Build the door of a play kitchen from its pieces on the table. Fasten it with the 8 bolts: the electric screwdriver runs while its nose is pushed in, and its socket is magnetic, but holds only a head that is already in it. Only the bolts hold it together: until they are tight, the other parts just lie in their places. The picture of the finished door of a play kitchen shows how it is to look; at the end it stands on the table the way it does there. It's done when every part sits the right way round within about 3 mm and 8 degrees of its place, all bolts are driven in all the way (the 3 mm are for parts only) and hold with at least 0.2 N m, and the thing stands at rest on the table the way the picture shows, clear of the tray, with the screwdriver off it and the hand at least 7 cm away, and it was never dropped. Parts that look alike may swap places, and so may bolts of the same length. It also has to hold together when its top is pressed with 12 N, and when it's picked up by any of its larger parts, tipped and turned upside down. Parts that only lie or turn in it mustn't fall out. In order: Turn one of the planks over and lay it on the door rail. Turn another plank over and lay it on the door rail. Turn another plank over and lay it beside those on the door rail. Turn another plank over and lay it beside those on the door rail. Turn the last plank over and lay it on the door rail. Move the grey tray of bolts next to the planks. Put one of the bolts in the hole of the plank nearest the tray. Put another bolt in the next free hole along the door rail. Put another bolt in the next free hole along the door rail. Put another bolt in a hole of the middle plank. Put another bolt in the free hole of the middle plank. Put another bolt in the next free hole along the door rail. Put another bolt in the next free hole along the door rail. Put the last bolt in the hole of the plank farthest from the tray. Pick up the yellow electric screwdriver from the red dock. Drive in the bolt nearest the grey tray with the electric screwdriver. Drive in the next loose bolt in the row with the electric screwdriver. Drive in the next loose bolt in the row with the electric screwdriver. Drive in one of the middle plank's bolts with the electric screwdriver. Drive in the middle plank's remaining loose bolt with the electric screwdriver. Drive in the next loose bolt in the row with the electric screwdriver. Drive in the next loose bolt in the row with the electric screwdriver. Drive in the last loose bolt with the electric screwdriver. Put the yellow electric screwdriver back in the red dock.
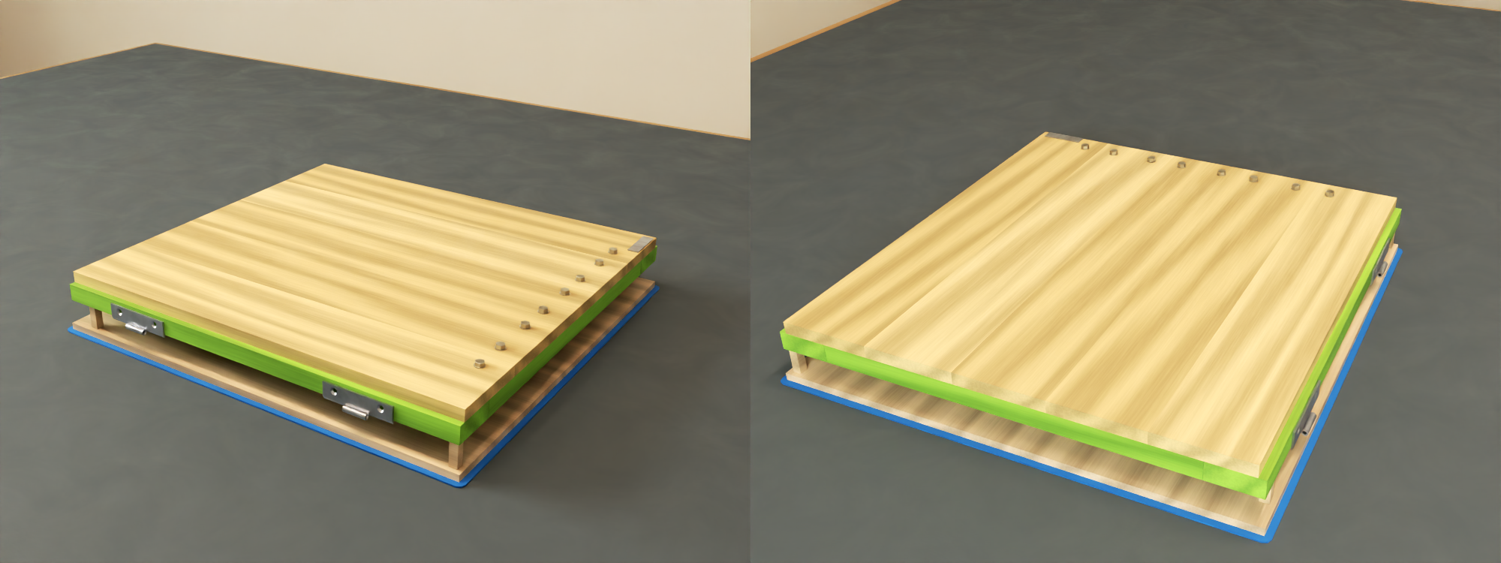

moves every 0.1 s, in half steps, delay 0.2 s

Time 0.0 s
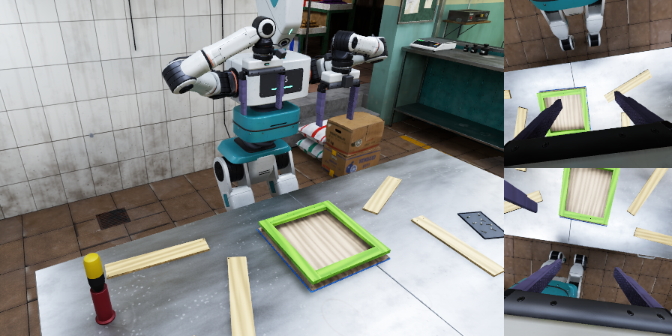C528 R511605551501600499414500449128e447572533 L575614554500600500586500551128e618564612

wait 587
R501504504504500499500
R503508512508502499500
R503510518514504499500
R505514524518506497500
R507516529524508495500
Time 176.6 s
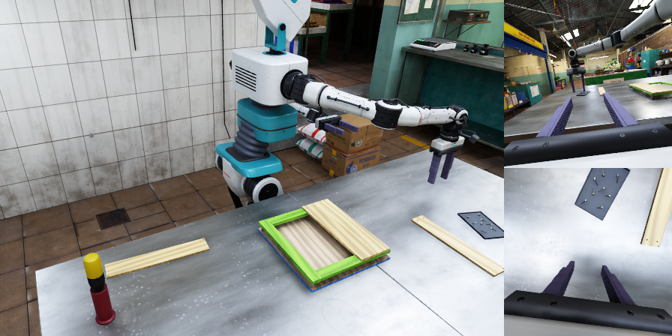C528 R689678567501600498413500450065e620603545 L619660646551496414414499449075e525646744

R499500498 L499500498 B519500500
B511500500
hold
hold
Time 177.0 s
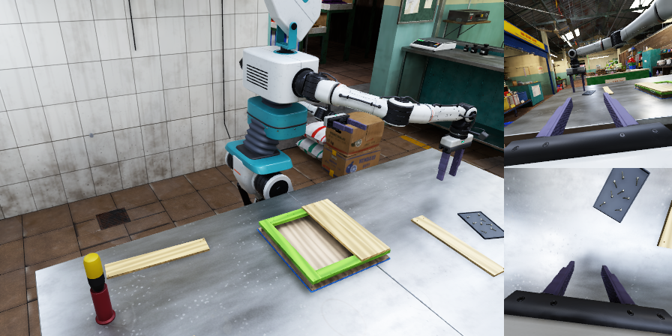C528 R698678573501600498413500450065e627603549 L628660652551496414414499449075e532646749

hold
hold
hold
hold
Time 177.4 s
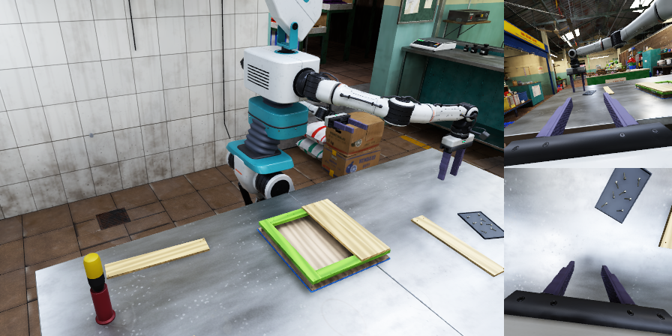C528 R698677572501600498413500450065e627603549 L628660652551496414414499449075e532646748

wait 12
R499498498
R497494493
R491490478500500500518
R483492457
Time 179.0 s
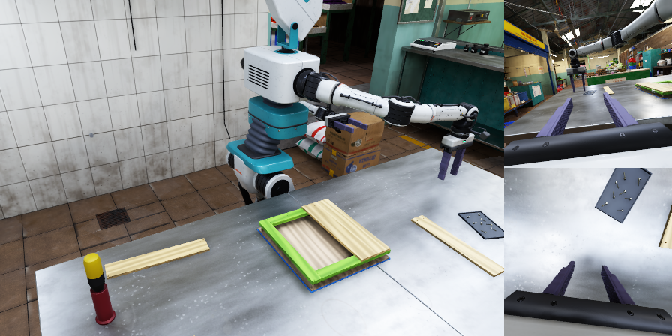C528 R698677572501600498413500450065e627602549 L628660652551496414414499449075e532646748

R478498440
R476504428
R474508422500502500500
R471510421
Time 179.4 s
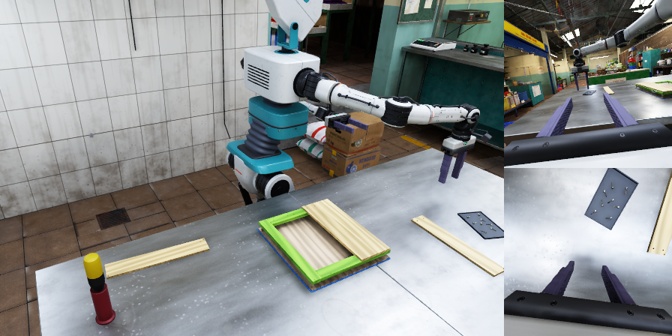C528 R694676560501600498413500450083e621601542 L628660652551496414414499449075e532646748

R470510419
R471510421501502502500
R471508421
R469506422
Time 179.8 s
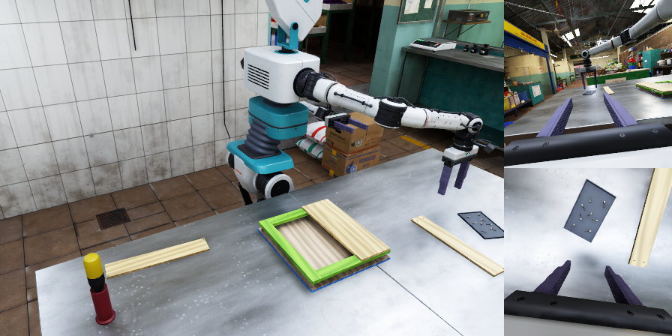C528 R687678542501600498413500451083e614599534 L628660652551496414414499449075e532646748

R471504421
R472506423
R472508423500502500500
R471508421
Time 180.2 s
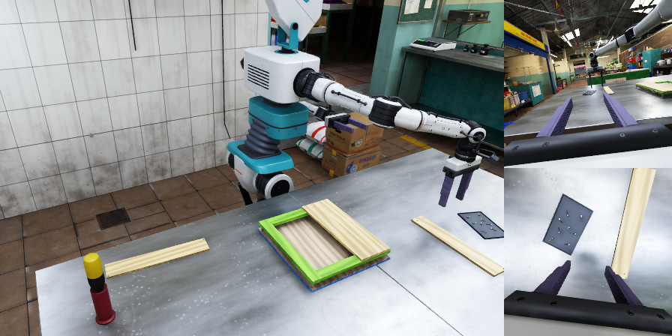C528 R682679527501600498413500452083e609597531 L628660652551496414414499449075e532646748

R470510419
R470510419
R472512425
R476514434500502500500
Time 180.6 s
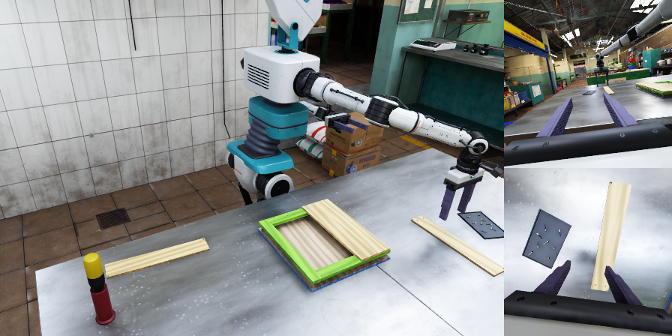C528 R674682508501600499412500452083e604595528 L628660652551496414414499449075e532646748

R481518452
R489516472
R495512487
hold
